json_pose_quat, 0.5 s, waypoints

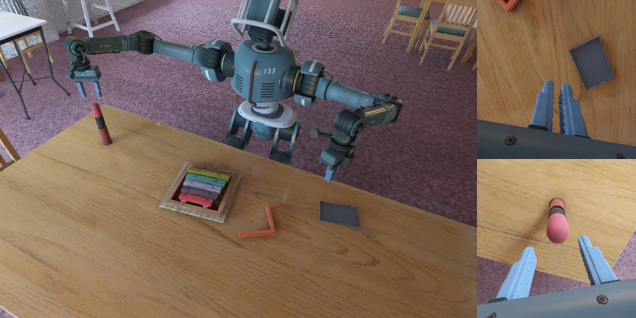R 426 -615 1023, -2 0 -100, 50 -86 -1, 52. L 450 411 1028, 0 -1 -100, -91 42 0, 9. Base. Camera 1203 427 1718, -67 -30 -67, -43 90 3
{"right": {"position": [0.426, -0.615, 1.023], "rotation": [0.002, -0.965, -0.260, 0.007], "gripper": 0.052}, "left": {"position": [0.450, 0.411, 1.028], "rotation": [0.002, 0.539, -0.842, 0.002], "gripper": 0.009}, "base": [0.000, 0.000, 0.000]}

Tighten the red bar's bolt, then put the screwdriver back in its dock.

{"done": true}
